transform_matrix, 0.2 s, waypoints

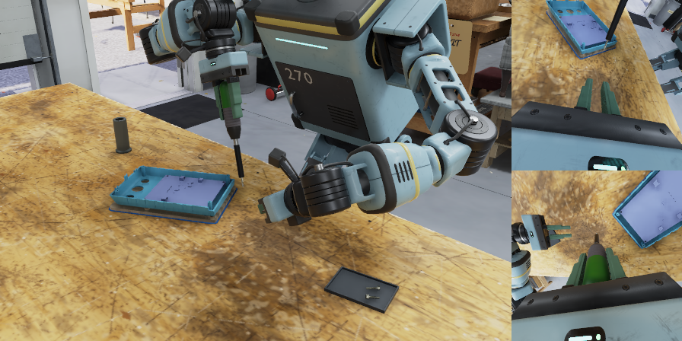R 482 74 243, 11 33 -94, -2 -94 -33, 34. L 529 232 99, -22 -81 -54, -97 21 8, 17. Base. Camera 1156 832 597, -63 -64 -44, -71 71 -1
right matrix: 0.993 -0.019 0.114 0.482 -0.055 -0.944 0.326 0.074 0.101 -0.330 -0.939 0.243; gripper: 0.034
left matrix: -0.048 -0.975 -0.217 0.529 -0.542 0.208 -0.814 0.232 0.839 0.078 -0.539 0.099; gripper: 0.017
base: 0.000 0.000 0.000

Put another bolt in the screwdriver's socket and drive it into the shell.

right matrix: 0.998 -0.057 0.026 0.442 -0.059 -0.995 0.079 0.003 0.021 -0.080 -0.997 0.221; gripper: 0.024
left matrix: 0.237 -0.971 -0.036 0.526 -0.790 -0.171 -0.589 0.327 0.566 0.168 -0.807 0.085; gripper: 0.021
